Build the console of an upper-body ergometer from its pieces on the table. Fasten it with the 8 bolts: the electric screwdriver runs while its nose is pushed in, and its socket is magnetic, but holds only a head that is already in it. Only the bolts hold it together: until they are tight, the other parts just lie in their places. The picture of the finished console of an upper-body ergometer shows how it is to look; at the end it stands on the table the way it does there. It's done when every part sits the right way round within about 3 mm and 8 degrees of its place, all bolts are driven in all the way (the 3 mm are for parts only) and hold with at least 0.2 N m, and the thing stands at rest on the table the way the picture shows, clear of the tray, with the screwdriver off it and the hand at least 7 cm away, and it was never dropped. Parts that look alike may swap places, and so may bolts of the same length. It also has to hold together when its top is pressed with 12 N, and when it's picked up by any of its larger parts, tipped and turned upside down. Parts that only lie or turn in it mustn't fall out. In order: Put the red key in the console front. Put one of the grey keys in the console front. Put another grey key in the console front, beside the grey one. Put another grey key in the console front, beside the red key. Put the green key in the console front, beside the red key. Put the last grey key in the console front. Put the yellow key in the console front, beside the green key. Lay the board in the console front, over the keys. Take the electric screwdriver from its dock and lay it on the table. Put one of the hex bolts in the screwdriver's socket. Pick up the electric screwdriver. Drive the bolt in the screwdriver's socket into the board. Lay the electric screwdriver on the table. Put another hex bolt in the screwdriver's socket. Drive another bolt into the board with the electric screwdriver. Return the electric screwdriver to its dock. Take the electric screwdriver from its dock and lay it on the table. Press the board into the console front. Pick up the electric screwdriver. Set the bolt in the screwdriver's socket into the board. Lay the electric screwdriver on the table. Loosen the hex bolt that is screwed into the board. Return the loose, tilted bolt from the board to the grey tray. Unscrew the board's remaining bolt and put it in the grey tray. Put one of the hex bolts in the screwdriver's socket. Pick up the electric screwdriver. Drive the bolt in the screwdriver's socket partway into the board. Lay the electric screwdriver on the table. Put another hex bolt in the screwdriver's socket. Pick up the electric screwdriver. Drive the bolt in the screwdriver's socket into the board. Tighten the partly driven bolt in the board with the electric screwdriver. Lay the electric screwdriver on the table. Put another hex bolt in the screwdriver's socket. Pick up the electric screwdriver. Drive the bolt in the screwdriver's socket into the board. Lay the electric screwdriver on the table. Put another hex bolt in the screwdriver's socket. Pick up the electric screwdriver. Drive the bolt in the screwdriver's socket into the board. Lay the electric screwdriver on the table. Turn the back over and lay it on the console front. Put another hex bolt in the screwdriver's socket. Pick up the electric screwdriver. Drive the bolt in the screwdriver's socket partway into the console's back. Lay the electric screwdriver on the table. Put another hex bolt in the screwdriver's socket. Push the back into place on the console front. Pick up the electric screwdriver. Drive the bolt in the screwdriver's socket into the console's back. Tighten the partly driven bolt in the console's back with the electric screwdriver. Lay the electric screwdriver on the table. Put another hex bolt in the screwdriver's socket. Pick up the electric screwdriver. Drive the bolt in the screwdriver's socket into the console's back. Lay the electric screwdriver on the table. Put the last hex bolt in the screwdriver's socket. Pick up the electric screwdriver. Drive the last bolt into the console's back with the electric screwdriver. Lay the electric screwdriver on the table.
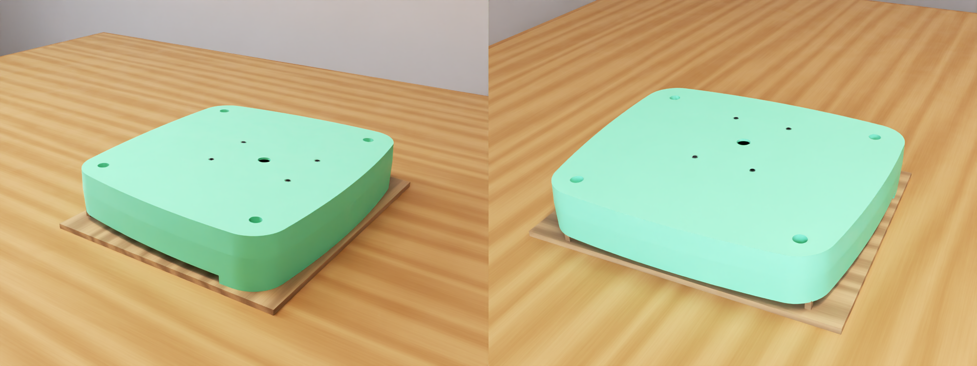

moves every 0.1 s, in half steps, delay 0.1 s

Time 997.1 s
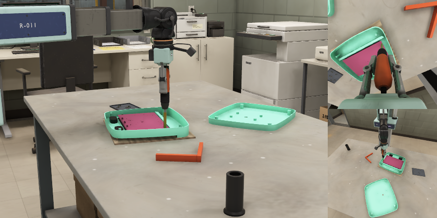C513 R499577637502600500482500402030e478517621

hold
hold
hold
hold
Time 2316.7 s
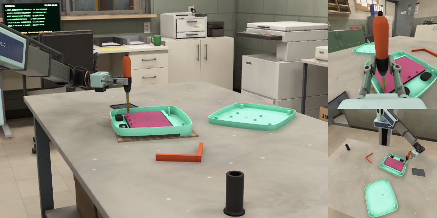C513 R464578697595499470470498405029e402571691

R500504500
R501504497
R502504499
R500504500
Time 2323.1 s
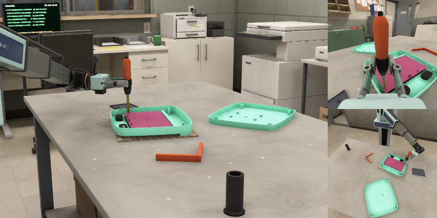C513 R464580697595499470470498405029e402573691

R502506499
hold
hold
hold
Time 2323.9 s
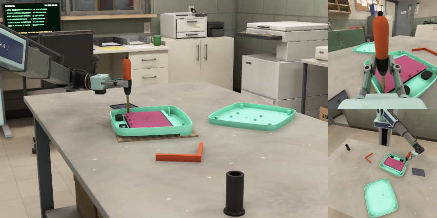C513 R464580697595499470470498405029e402573691

hold
hold
hold
R500506500
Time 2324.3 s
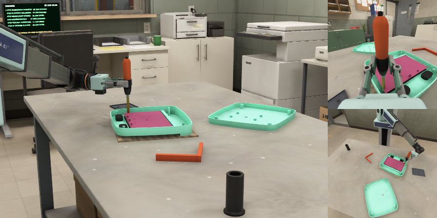C513 R464580697595499470470499405029e402573691

hold
hold
R502506499
hold
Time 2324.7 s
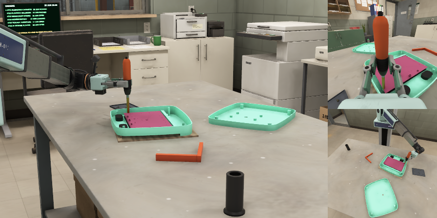C513 R464580697595498470470498405029e402574691

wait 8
R502506499
hold
hold
hold
hold
hold
hold
hold
R500502500
R500498500
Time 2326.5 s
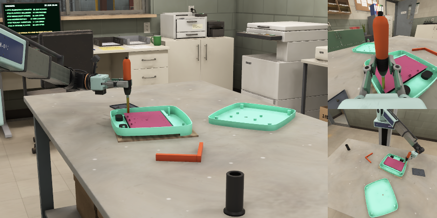C513 R464580697595499470470499405029e402574691

hold
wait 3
R502502499
hold
hold
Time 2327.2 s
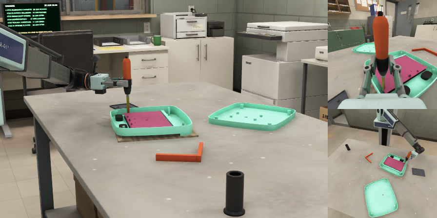C513 R464580697595499470470498405029e402573691

hold
R500502500
R500500500
hold
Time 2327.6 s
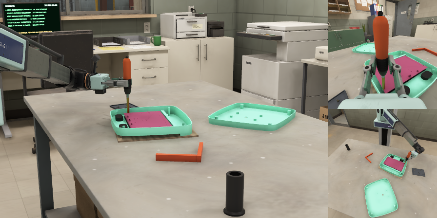C513 R464580697595499470470498405029e402573691

R500500500
hold
hold
hold
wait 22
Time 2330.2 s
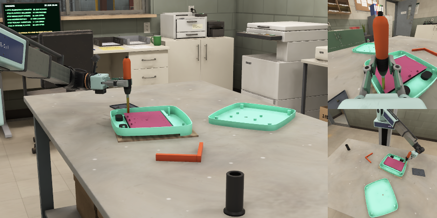C513 R464580697595499470470498405029e402573691

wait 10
R500494500
R502470499
R502442499
R501428497
R499442496503500501500
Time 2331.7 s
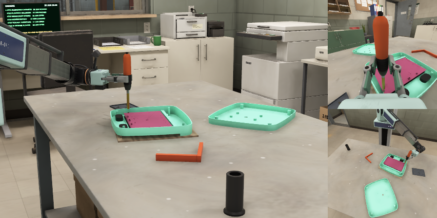C513 R464574697595499470470498405029e402569691

R488464496512500508500
R473486496523500521500
R457512493535502534500
R448534493542506542500
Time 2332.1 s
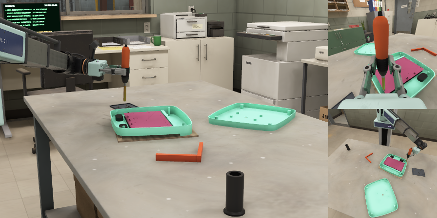C513 R462569696595509470470504405029e401559690

R441548493545508545500
R440550494547512548500
R440552494547514548500
R440548495545516549500
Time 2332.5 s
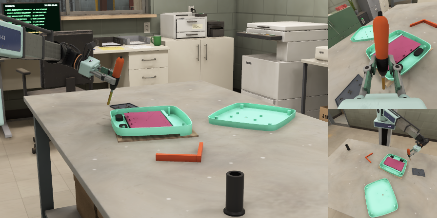C513 R452577695586542472461520410029e396550687

R440550495543518550500
R440550494541522550500
R438548494539524551500
R438548494537526552500
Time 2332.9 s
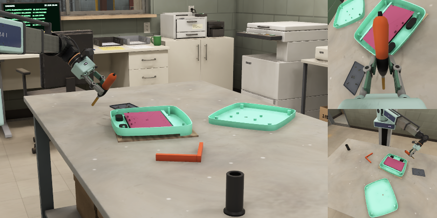C513 R441587694566572478444528422029e396542683

R438548494536528553500
R438548494534528553500
R437548492529530553500
R437548492527530554500
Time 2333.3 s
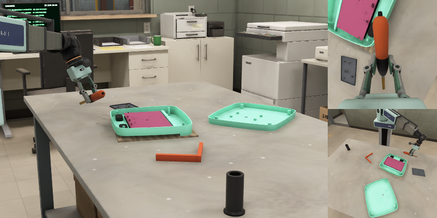C513 R430596693537592487424522438029e400539678

R439546492522530551500
R446544493521528548500
R462546496514520535500
R478548498508512520500
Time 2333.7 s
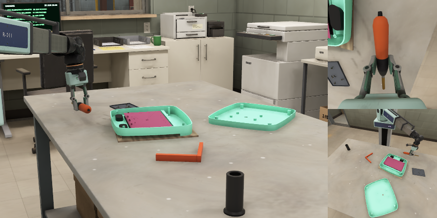C513 R419605692507600496411504455029e406541672

R491546499502504510500
R499544498
R502534499
R500522500500500500500
